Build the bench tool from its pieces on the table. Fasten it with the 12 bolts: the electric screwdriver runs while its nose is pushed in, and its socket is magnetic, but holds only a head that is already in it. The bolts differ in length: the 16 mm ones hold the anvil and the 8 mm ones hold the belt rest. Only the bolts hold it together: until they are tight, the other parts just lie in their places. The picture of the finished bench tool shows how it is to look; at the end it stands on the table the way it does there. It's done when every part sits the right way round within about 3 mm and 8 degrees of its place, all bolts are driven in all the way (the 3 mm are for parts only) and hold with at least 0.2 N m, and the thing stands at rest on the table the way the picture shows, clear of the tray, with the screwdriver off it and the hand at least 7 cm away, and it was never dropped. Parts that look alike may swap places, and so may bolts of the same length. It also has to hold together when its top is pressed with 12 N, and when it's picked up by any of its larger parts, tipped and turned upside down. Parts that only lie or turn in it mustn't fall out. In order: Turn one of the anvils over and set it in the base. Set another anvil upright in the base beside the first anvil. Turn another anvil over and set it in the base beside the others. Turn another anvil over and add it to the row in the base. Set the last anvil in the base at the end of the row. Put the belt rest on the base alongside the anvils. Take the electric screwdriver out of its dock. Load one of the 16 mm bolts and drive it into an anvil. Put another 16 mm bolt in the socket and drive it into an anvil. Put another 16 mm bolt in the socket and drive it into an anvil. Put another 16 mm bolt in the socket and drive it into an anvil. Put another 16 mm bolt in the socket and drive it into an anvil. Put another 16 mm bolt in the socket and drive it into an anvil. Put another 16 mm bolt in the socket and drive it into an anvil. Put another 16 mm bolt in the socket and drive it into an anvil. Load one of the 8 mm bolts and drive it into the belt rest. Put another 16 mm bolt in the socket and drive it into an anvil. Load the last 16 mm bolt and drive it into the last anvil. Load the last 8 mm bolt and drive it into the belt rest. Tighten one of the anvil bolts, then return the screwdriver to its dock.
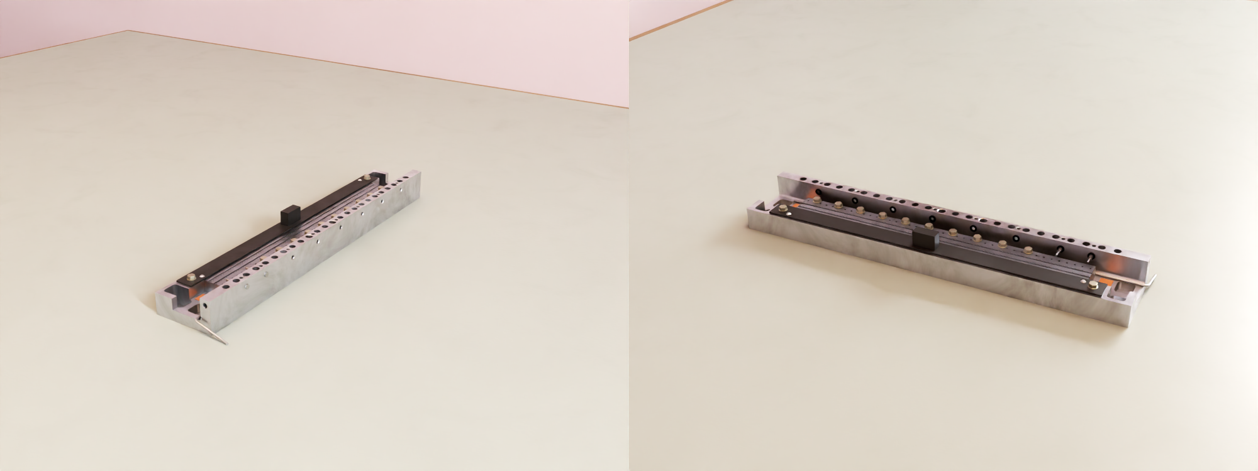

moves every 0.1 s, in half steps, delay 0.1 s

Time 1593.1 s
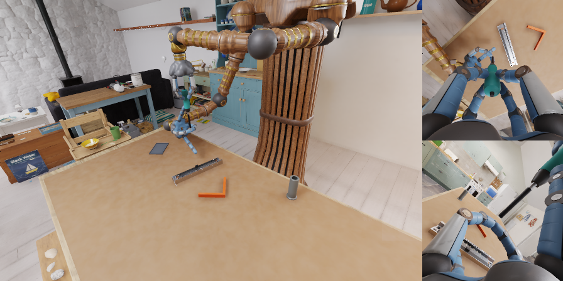C529 R462628515562482424422501437000t500493663i640500662m500508663r357500661e510617615 L461575515501600501581500441029t500523678i524499678m498474678r476501678e548514457

R503490497
R504488499
R504488499 Lr545499464
R504492499
R504492499
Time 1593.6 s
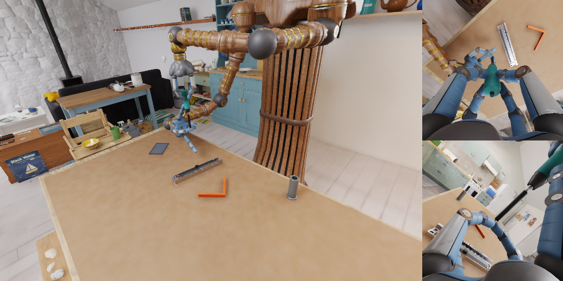C529 R463625514561482423422502437000t500493663i640500662m500508663r357500661e511618615 L461575515501600501581500441029t500523678i524499678m498474678r476501678e548514457

R504492501
R502492502
hold
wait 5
R504498501
R504502501
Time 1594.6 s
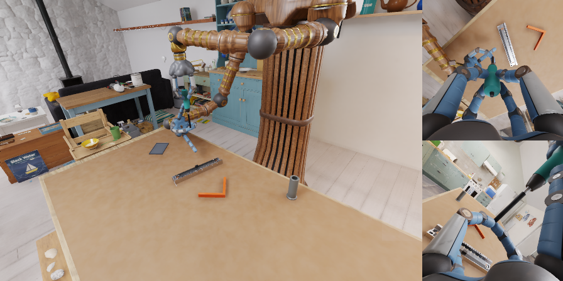C529 R462624515561482423422502437000t500493663i640500662m500508663r357500661e511618615 L461575515501600501581500441029t500523678i524499678m498474678r476501678e548514457

R504504499
R502504500m501498498
R502502502
hold
Rt500501500
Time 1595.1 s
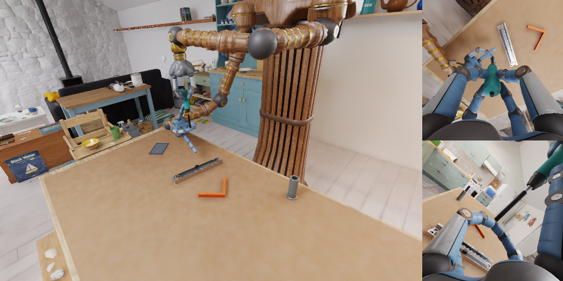C529 R462626515561481423422502437000t500493663i640500662m501508663r357500661e511618615 L461575515501600501581500441029t500523678i524499678m498474678r476501678e548514457

Rm499498499
hold
hold
hold
hold
hold
hold
hold
Rt500501499
hold
hold
Rt500500499
hold
hold
Rm501499499
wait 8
Rm500499500
Rt500499500m500501500
Rt500498500m500502500
Rt500497500m500503500
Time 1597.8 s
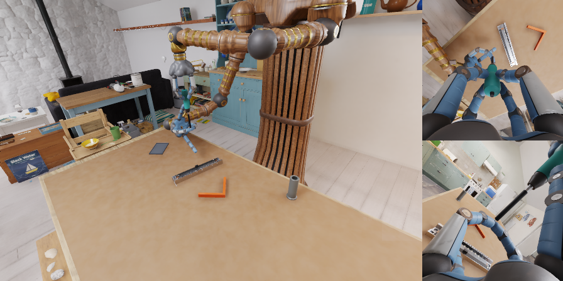C529 R462626515561482423422502437000t500492663i640500662m500507663r357500661e511618615 L461575515501600501581500441029t500523678i524499678m498474678r476501678e548514457

Rt500497500i501500499m500504500r499500499
Ri503500498
Ri504500497r498500498
R502500502i504500497r498500498
R499502506i502500498r498500498
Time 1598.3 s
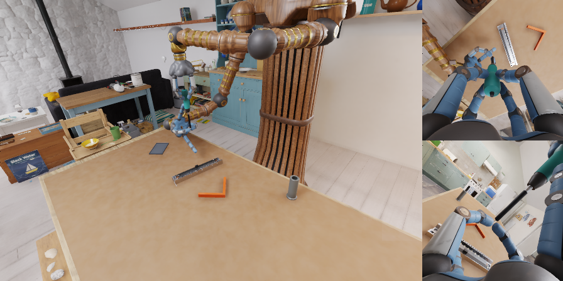C529 R462626515561482423422502437003t500489663i644500659m500512663r356500659e511618615 L461575515501600501581500441029t500523678i524499678m498474678r476501678e548514457

R494502511
R491502514
R486502521i501500499
R480502531
R482508541507498494500 L510504500i460498472
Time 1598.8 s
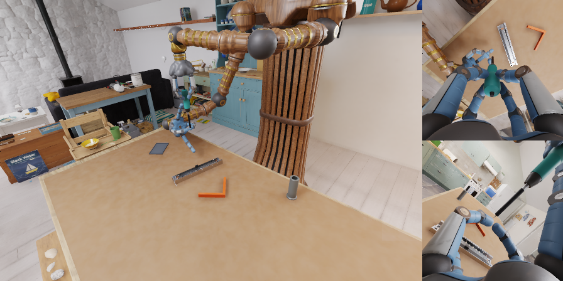C529 R459627519561481423422502438004t500489663i645500658m500512663r354500658e509617616 L461575515501600501581500441029t500523678i524499678m498474678r476501678e548514457

R495516546521496485500 L523516495
R515524544533494475500 L539532492
R538532533544492466500e530510514 L551544489500498502500
R548534525545492464500 L561554487
R546532525542494467500 L568564485500498500500
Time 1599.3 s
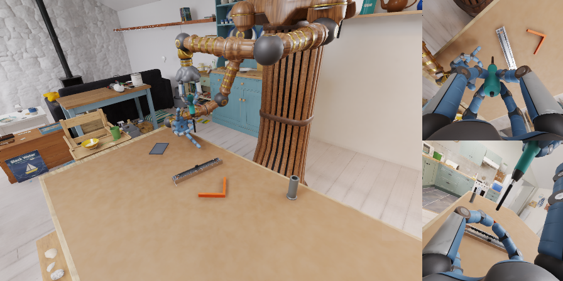C529 R462634530561490422429536440004t500489663i646500658m500512663r354500658e513618620 L470584513499600501581501441029t500523678i524499678m498474678r476501678e553519451

R539528522537494472500 L568568485500498500500e543542462
R531524520532496477500 L567568486500498502500
R524518515525498482500 L561564489
R521512512518498488500 L556560492
R516506507510496492500 L548554494r545500464e529530484
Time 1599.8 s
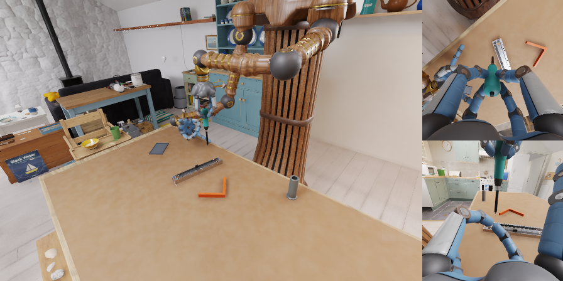C529 R470641535562499422443568454004t500489663i646500658m500512663r354500658e525622619 L487603510498600501582502443029t500523678i524499678m498474678r476501678e565531441

R507500505503498497500 L535546493
L525540493
L517534494
L510528498
L506528501
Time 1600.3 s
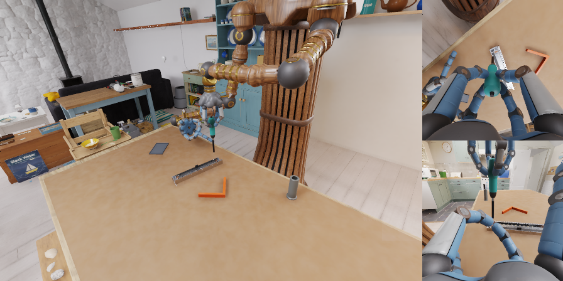C529 R471642536563500422445570455004t500489663i646500658m500512663r354500658e526622618 L494615508498600501582502443029t500523678i524499678m498474678r476501678e572539438

L504524499
R502498500 L503516497e500504502
L504508499
L502502500
hold
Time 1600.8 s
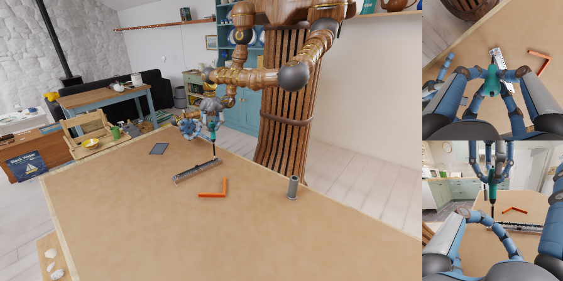C529 R471642536563500422445570455004t500489663i646500658m500512663r354500658e526622618 L494621508499600501582501443029t500523678i524499678m498474678r476501678e573542438

hold
L504496501
hold
hold
hold
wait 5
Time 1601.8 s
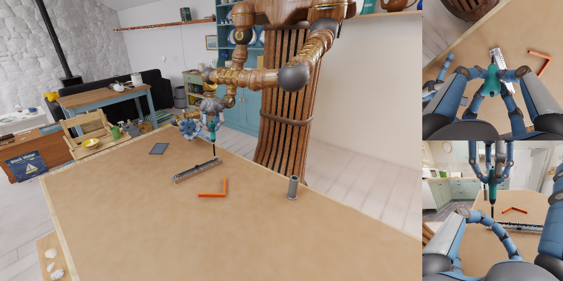C529 R471642536563500422445570455004t500489663i646500658m500512663r354500658e526622618 L494621508499600501582502443029t500523678i524499678m498474678r476501678e573542438

hold
hold
hold
hold
hold
hold
hold
hold
Lr545499464
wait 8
